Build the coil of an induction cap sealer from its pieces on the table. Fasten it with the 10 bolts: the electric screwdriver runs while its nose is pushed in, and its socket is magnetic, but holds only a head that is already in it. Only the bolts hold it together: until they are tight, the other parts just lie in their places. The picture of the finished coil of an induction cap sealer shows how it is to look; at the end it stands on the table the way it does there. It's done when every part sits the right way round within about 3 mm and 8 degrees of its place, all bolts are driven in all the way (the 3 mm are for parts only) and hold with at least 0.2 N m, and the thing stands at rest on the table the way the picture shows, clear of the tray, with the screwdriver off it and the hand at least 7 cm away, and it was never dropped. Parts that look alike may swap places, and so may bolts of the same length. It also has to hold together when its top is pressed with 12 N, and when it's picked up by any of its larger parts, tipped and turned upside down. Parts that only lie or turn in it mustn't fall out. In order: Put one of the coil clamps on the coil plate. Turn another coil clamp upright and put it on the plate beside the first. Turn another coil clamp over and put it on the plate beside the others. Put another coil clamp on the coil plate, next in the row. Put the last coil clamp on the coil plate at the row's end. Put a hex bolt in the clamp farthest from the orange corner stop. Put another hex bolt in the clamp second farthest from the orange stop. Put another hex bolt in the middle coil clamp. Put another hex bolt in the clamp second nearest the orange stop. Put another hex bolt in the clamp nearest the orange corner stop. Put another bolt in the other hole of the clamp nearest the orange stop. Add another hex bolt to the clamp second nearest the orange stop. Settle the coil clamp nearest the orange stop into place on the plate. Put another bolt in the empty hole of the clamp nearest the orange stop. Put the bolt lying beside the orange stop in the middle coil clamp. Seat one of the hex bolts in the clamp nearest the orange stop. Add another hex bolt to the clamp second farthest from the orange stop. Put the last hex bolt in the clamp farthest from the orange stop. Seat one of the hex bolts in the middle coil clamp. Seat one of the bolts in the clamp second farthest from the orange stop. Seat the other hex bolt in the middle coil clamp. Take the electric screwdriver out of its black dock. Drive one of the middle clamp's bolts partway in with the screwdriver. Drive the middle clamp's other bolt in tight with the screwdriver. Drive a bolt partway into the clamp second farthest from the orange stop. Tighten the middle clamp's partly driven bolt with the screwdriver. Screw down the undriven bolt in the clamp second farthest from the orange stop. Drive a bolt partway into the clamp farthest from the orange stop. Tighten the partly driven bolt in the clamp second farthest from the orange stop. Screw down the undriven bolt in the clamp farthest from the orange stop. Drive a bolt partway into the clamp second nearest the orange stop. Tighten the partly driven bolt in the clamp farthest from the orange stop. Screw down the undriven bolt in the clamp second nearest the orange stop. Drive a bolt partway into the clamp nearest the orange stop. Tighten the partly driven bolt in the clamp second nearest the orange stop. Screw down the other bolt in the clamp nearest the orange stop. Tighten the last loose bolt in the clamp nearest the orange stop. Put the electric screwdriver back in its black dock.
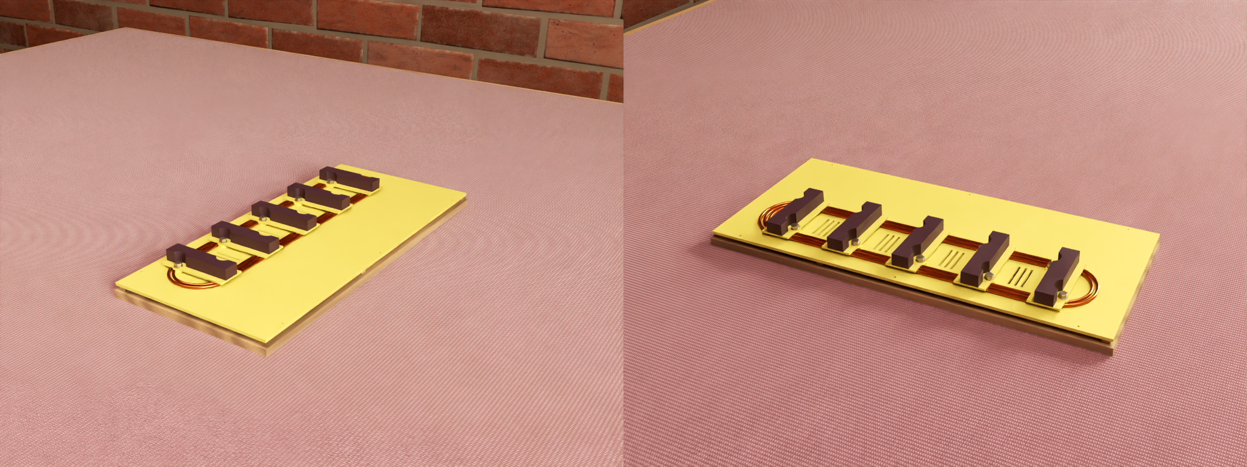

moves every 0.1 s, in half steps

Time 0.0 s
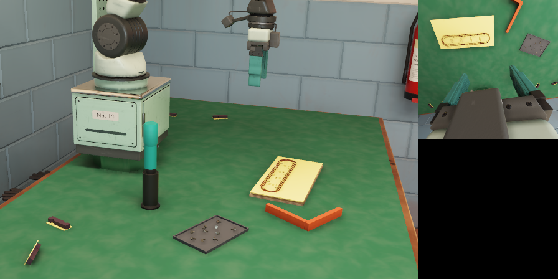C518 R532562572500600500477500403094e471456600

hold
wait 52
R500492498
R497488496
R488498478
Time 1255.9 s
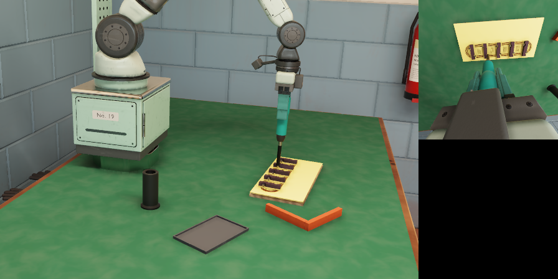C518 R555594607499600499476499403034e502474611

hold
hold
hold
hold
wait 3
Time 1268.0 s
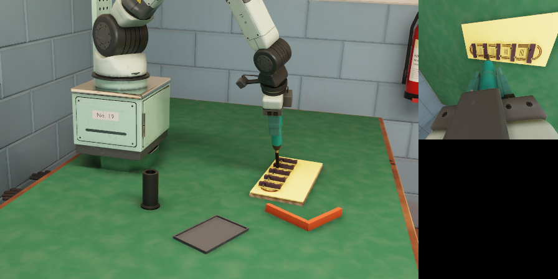C518 R549599593516590540480542412034e491480568

R499502492
R499500496502500500500
hold
R497494496
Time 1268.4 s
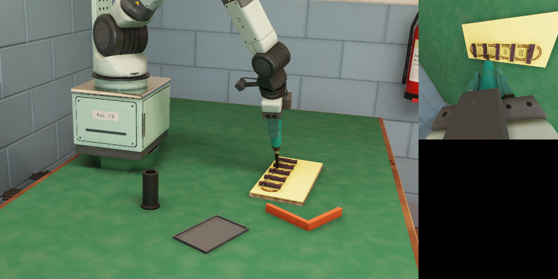C518 R548599591516589542480545413034e490482565

R499486496
R501478496
R513472514492500501500
R530466539481498506500
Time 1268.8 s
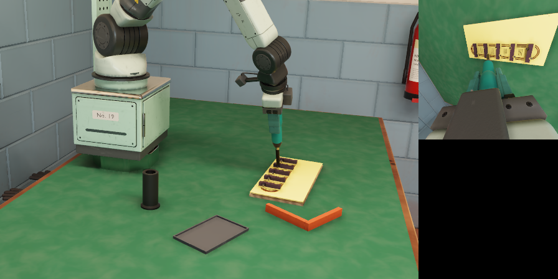C518 R549595592516590540480543412034e489478569

R544468561473494509500
R551478568469494510500
R556488571469494510500
R556492573469496510500
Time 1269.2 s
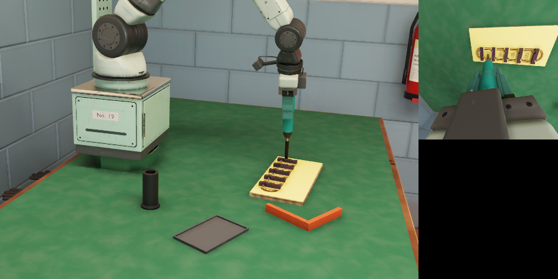C518 R560591606507598520482521404034e499474594

R551498568469496510500
R546504563473496509500
R535508546483498505500
R519510523492500501500
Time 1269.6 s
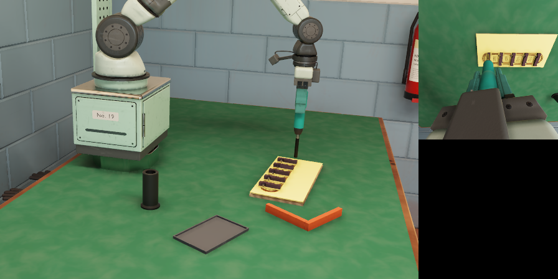C518 R569592619500600501483501401034e508480614

R507508505
hold
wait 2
R500498500
hold
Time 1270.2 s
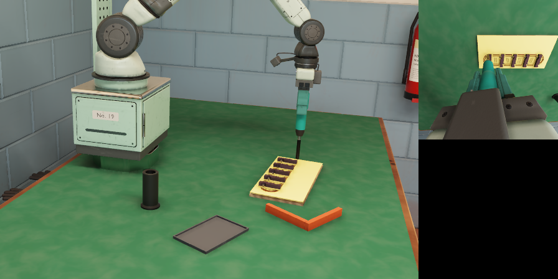C518 R570593620501600500483500401034e509481615

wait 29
R496498503
R493498505
R491498508
R491498508
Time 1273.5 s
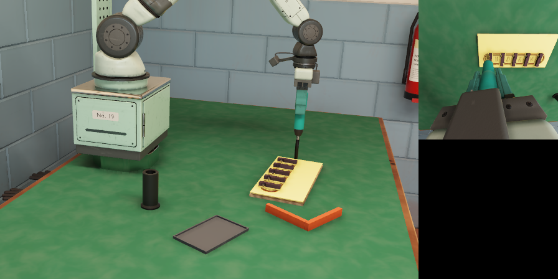C518 R569593621501600500483500401034e508480615

R493500505
R496502503
R498504500
R500504500
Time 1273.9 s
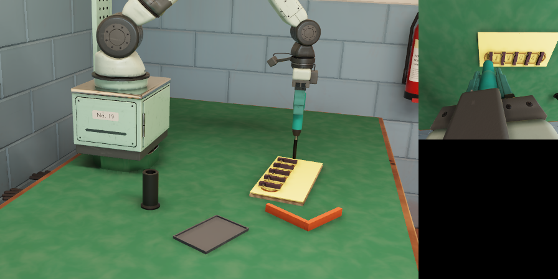C518 R568593621501600500483500401034e508480616

R500502500
hold
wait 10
R500500500
hold
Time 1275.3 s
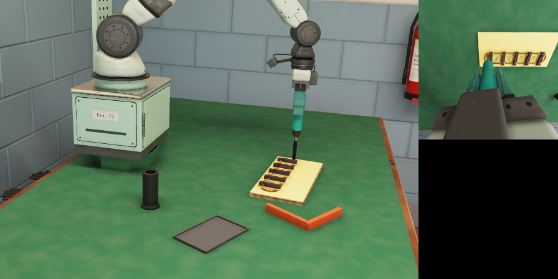C518 R568594621501600500483500401034e508480616

hold
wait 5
R500500500
hold
hold
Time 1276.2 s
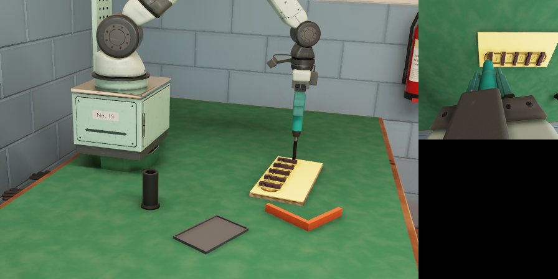C518 R568594621501600500483500401034e508480616

hold
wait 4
R502500502
hold
hold
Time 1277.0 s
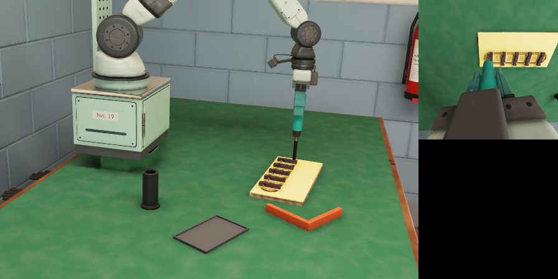C518 R568594621500600500483500401034e508480616

hold
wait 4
R500500502
hold
hold
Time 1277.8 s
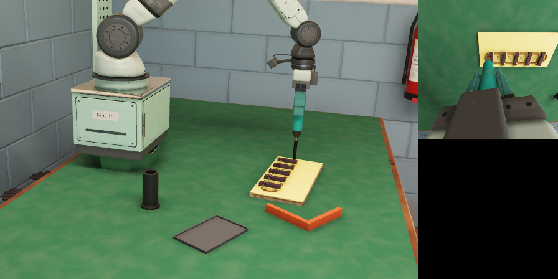C518 R568594622500600500483500401034e508480616

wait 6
R502498500
hold
hold
hold
hold
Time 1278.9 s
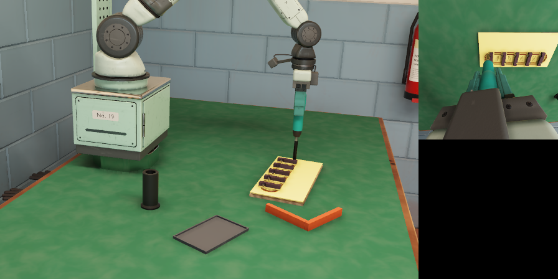C518 R569594622500600500483500401034e508481616

Re499500508
hold
hold
R500496500
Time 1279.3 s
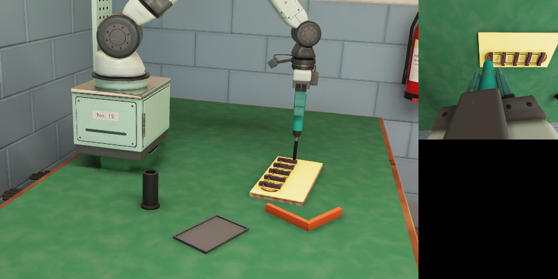C518 R569594622500600500483500401034e508481617

R500494500
R500494500
R500494500
R500494500
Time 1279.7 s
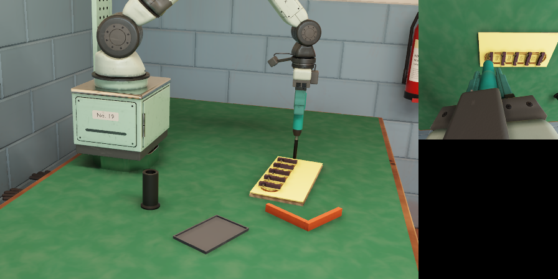C518 R569593622501600500483500401034e508480617

R500494500
R500494500
hold
R500496500
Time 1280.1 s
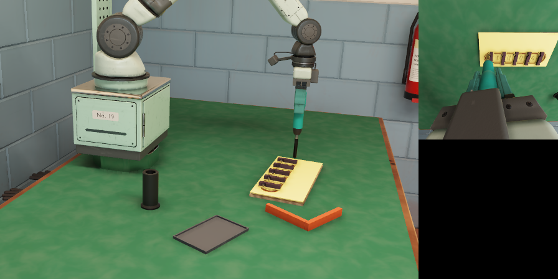C518 R569592622501600500483500401034e508480617

hold
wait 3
R502498500
R505498495
R507498493
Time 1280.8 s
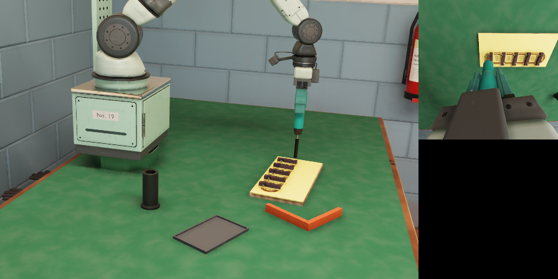C518 R569592621500600500483500401034e508480617

R508500490
R509498492
R505498495
R502498500
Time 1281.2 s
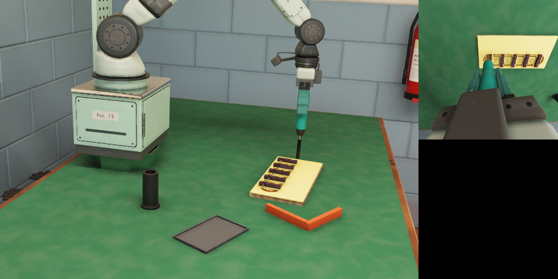C518 R571593620501600500483500401034e509481616

hold
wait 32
R496498503
R491498506
R489498508
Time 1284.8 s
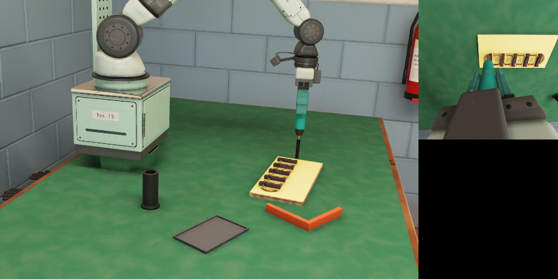C518 R570593620500600500483500401034e508480616

R489498506
R491502504
R496504503
R500506500
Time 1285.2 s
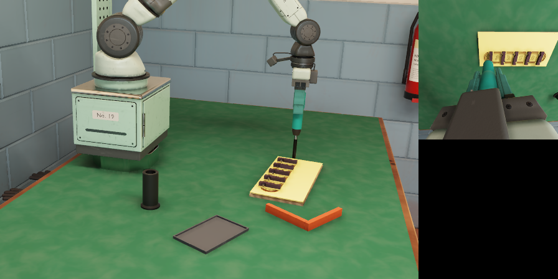C518 R568593621501600500483500401034e508480617

R500504500
R500502500
hold
hold
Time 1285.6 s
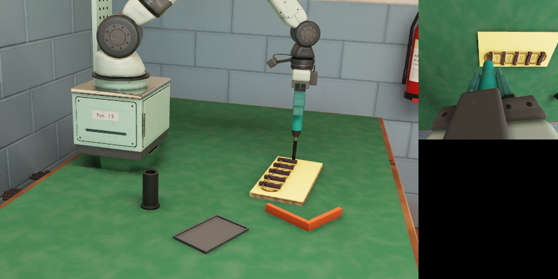C518 R568594621501600500483500401034e508480617

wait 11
R500500500
hold
hold
hold
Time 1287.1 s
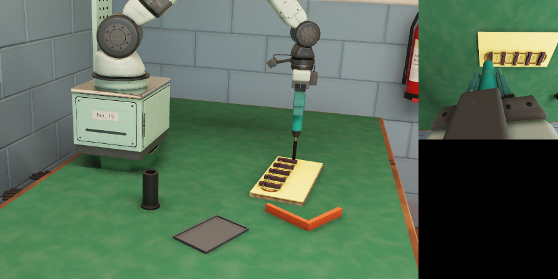C518 R568594621501600500483500401034e508480617

hold
hold
hold
hold
hold
R500500500
hold
hold
hold
hold
hold
hold
hold
R502500502
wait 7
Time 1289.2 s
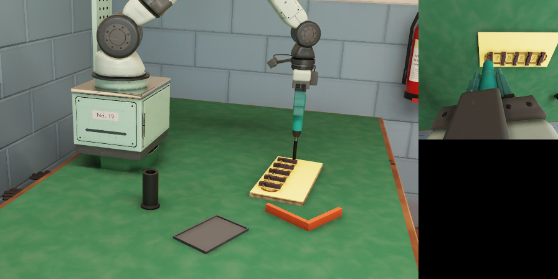C518 R568594622500600500483500401034e508480617

R500498502
hold
hold
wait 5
R502500500
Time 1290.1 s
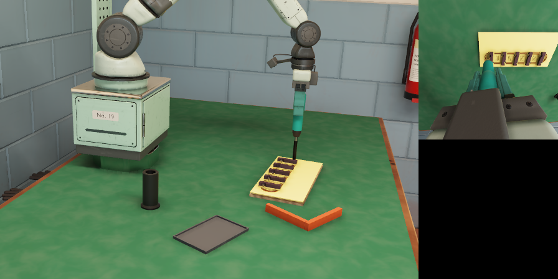C518 R568594622501600500483500401034e508480617

hold
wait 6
R500498500
R500494500
R500492500
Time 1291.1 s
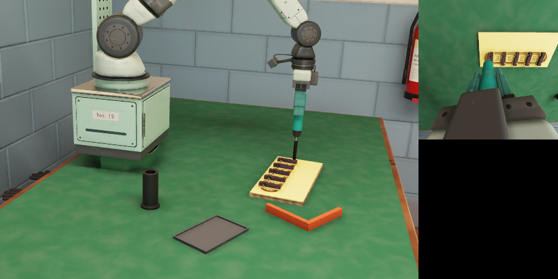C518 R569594622500600500483500401034e508480617

R500492500
R500492500
hold
R502494500
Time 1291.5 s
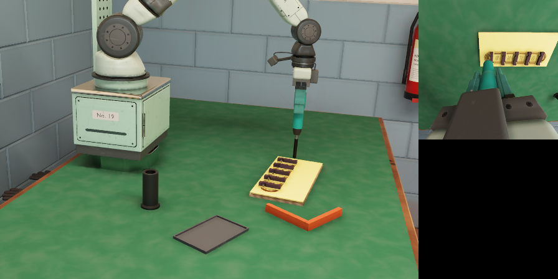C518 R569593622501600500483500401034e508480617

R500494500
hold
hold
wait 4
R504498497
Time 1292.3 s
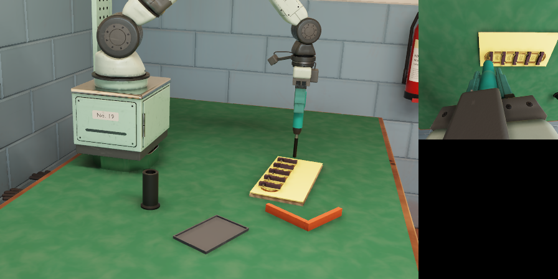C518 R569592622501600500483500401034e507479617

R509498492
R510498490
R511498492
R507498495
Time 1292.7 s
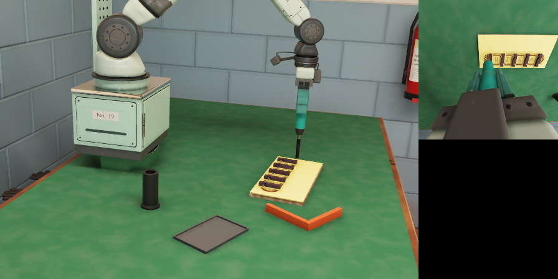C518 R571592620501600500483500401034e508481616

hold
hold
hold
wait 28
R496498501
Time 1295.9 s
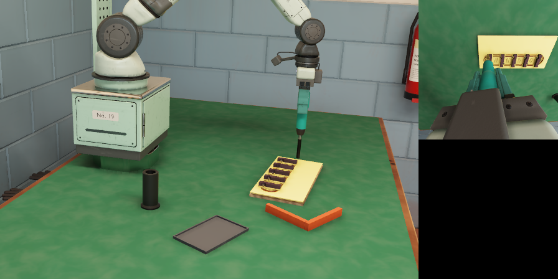C518 R571592620501600500483500401034e509481616

R491498504
R487498505
R485498505
R488498502
